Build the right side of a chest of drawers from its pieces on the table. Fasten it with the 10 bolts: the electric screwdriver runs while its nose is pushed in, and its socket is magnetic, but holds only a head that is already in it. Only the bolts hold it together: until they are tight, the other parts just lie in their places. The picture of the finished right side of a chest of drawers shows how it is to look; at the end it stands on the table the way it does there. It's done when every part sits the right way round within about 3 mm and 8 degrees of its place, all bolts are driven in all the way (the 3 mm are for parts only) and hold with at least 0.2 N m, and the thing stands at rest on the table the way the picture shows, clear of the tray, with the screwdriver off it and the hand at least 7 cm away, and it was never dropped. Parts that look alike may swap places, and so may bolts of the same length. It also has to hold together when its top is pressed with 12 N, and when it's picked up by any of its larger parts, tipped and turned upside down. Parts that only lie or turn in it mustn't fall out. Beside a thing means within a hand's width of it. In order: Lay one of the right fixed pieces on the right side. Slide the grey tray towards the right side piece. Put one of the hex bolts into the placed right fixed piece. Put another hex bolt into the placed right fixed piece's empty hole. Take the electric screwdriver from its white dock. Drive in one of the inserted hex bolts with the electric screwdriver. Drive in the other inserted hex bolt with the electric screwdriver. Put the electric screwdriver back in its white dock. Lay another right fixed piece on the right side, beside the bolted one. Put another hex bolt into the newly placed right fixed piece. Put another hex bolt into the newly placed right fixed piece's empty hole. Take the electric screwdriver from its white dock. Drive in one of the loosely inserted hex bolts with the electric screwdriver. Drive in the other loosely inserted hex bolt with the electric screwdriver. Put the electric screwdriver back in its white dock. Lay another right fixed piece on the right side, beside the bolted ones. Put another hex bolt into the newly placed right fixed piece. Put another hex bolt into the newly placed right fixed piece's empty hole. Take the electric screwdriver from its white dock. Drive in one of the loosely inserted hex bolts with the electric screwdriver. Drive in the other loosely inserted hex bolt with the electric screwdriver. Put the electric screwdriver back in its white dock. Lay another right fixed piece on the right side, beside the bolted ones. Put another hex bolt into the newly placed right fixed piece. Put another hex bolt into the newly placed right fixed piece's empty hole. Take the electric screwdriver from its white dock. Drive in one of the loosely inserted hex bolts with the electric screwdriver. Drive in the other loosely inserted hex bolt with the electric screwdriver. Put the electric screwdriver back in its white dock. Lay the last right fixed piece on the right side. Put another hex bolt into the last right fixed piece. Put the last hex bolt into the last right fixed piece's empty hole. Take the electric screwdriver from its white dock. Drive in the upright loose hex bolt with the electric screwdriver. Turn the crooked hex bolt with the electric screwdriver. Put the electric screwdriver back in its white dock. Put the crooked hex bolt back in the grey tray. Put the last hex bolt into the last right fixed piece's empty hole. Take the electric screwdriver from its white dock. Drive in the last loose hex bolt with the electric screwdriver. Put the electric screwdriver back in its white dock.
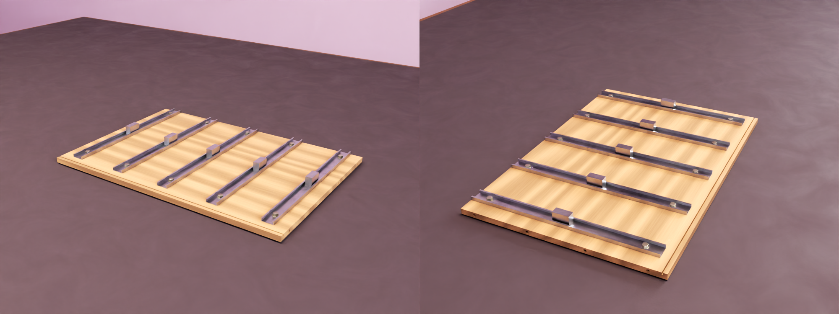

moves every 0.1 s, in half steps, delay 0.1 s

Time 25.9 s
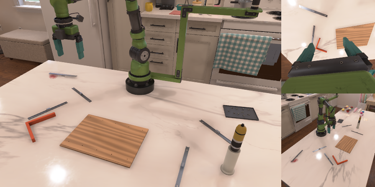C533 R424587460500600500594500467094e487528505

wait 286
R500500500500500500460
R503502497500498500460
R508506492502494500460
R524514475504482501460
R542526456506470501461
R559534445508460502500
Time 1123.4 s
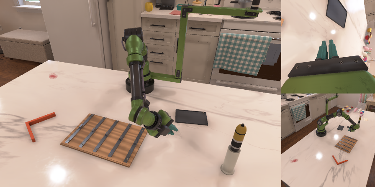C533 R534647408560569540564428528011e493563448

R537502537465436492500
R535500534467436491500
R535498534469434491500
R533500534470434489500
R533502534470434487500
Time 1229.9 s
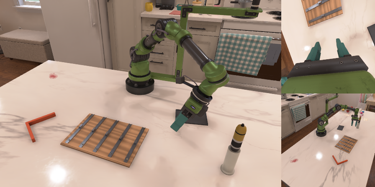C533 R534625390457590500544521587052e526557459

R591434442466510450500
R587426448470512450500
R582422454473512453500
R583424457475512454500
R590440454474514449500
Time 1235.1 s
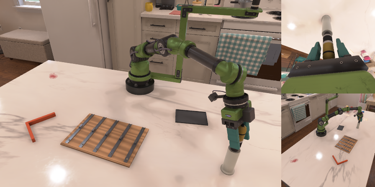C533 R578623367522594474576500565052e528572449

R500500500500500500460
R500500500500500500460
R500500500500500500460
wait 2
R500500500500500500460
hold
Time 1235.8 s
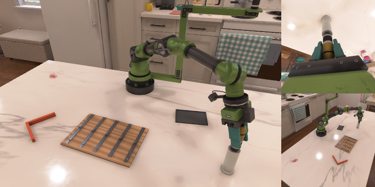C533 R578623367522594475576500565035e528572449

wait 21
R500496500
R500488500
R500468502496500499500
R501446506494500499500
R496420509490500498500
R491404512489500495500
R482402518489504495500
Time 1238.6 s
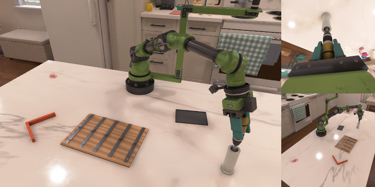C533 R578613368523593470576502565035e527566452

R472412523489506495500
R447440525492514500500
R421474526496524507500
R407504531500530510500
R400522535502536511500
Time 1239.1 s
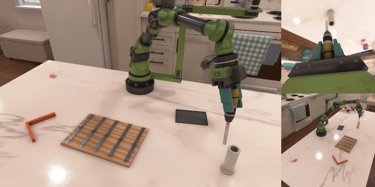C533 R566594374519590460582507556035e518547465

R395528538502540509500
R394526544503542507500
R395526549503544505500
R399526551502546502500
R400526556502548500500
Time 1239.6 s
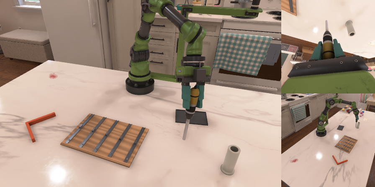C533 R538601385498591458597512522035e511536480

R398526562503548497500
R401526566502550492500
R405528567502550490500
R414530567504548491500
R422532567505546489500
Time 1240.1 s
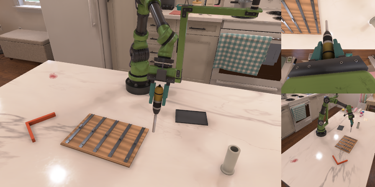C533 R511609401484592464597507477035e504530494

R444532551504536491500
R466532532504522493500
R483526513501510496500
R493516503
R500506500
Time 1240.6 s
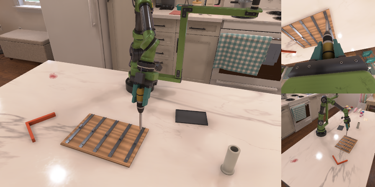C533 R498617413483594471588501452035e501528499

hold
hold
hold
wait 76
R503502503500498500500
R507504508502494500500
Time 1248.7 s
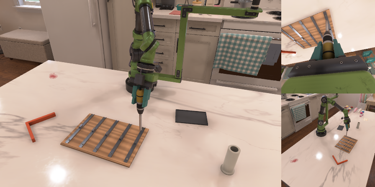C533 R498618413482594471588501452035e501528499

R510506512502492498500
R511508515500494498500
R508504512500496500500
R504500509
R503500505
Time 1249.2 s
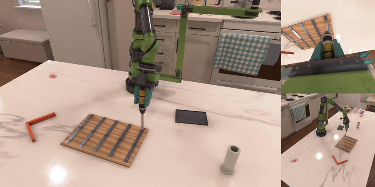C533 R500620416484594470590501456035e501528500

hold
hold
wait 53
R500498502
R499498504
hold
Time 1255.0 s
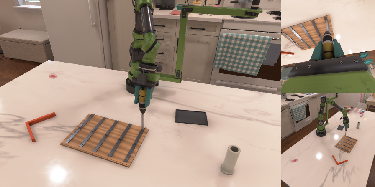C533 R500620416484594471590501456035e501528501

hold
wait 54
R500502502
R500506502
R500508500
R502504500
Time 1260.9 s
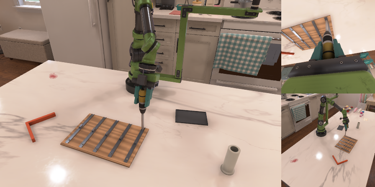C533 R500621417484594470590501457035e501528501

hold
R500500500
hold
hold
hold
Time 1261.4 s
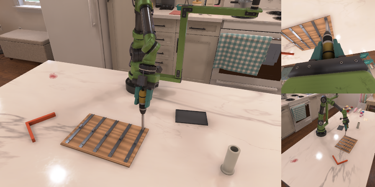C533 R500622417484594471590501456035e501528500

hold
hold
hold
hold
hold
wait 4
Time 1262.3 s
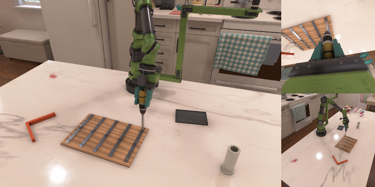C533 R500622417485594471590501456035e501528500

hold
hold
hold
hold
hold
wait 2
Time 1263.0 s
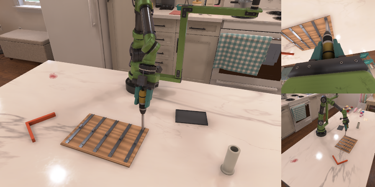C533 R500622417485594471590501456035e501528500

hold
hold
hold
hold
hold
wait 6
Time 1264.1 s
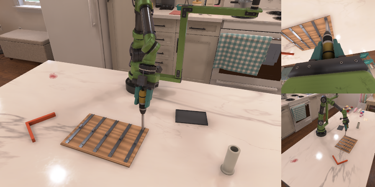C533 R500622417485594471590501456035e501528500

hold
hold
hold
hold
hold
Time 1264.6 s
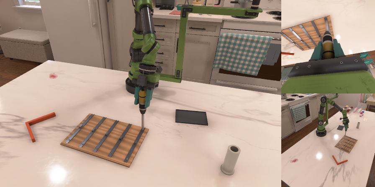C533 R500622417485594471590501456035e501528500

hold
hold
hold
hold
hold
hold
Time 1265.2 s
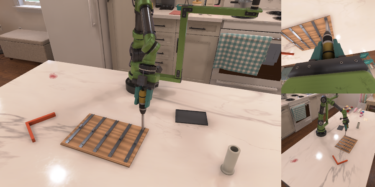C533 R500622417485594471590501456035e501528500

hold
hold
hold
hold
hold
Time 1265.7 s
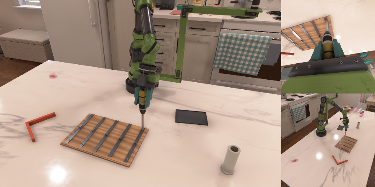C533 R500622417484594471590501456035e501528500

hold
hold
hold
hold
hold
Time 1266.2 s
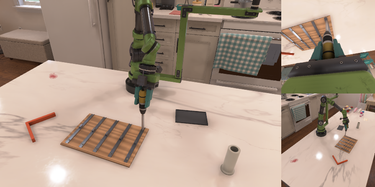C533 R500622417484594471590501456035e501528500

hold
hold
R498502498
R498504498
R500508500
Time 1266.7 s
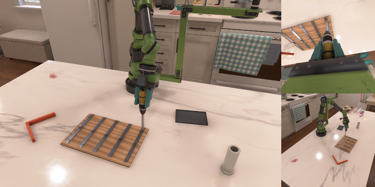C533 R500622417485594471590501457035e501528500

R500512500
R500512500
hold
hold
hold
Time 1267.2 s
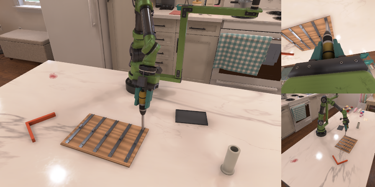C533 R500623417484594471590501456035e501528500

R500510500
hold
hold
hold
R498508500
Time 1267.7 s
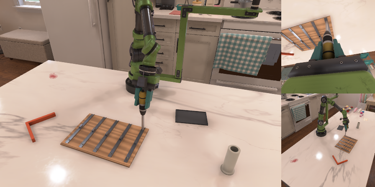C533 R500623417484594471590502456035e501528499

hold
hold
hold
R498510500
hold
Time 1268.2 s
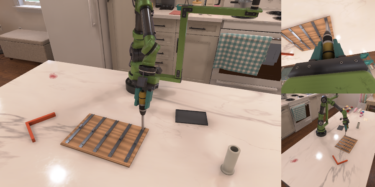C533 R500623416485594471590501456035e501528499

hold
hold
hold
hold
hold
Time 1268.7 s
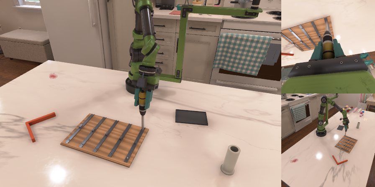C533 R500623416485594471590501457035e501528499

hold
hold
hold
hold
hold
